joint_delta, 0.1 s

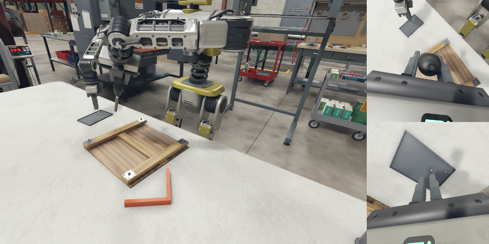R joints 53 70 -81 104 71 -69 72, 374 -351 60, 0 0 -100, -58 -82 0, 10. L joints 90 21 -92 77 129 -71 -94, 445 -34 283, -33 -58 -75, -66 71 -26, 36. Torso joints 456. Base. Camera 857 522 481, -73 -49 -48, -58 82 4

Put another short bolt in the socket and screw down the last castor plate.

R482507517495500504672501 L500501501501501500500490 B500500500
